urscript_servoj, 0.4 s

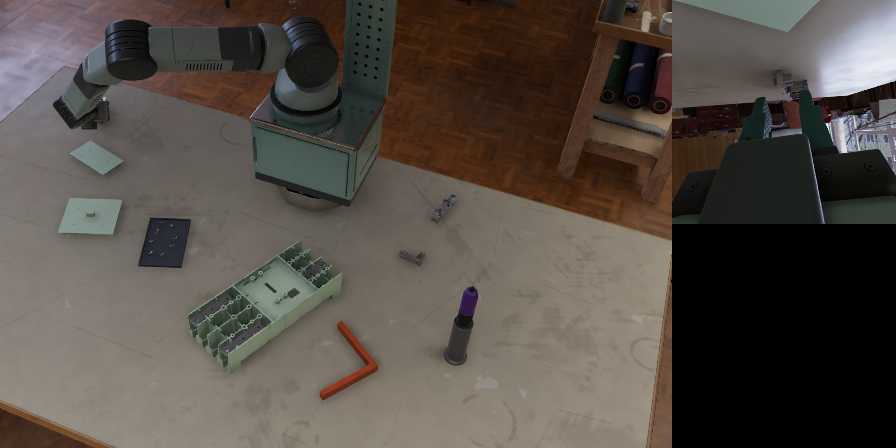R joints 52 78 -31 80 -34 36 -55, 20 -612 42, -70 -31 -64, 42 -91 -2, 32. Camera 1345 531 1347, -66 -23 -72, -37 93 4
servoj([0.8991, 1.3560, -0.5469, 1.3946, -0.5991, 0.6235, -0.9638])
rq_move(169)

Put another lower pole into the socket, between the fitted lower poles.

servoj([0.9050, 1.3754, -0.5465, 1.3803, -0.5986, 0.6188, -0.9581])
